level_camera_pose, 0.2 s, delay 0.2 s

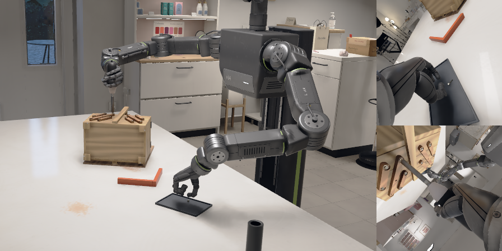R -293 330 1789, -41 22 -89, 91 18 -37, 0, tips 13 39 102, 17 47 104, 5 28 97, -11 39 103, -24 40 91. L 14 599 1388, 0 100 0, 91 0 -42, 3, tips 14 -27 90, 15 -51 92, 5 -36 62, -8 -34 55, -18 -32 50. Base. Camera 622, 1 26 97, 100 -4 0
R427582697459522411591518463000t500500500i500500500m500500500r500500500l500500500 L504650597500600500591500458003t500500500i500500500m500500500r500500500l500500500 B500500500

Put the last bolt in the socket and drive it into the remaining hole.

Rt498512495i499491497m500499500l499498500 L505651598500600500594500467003m500500499
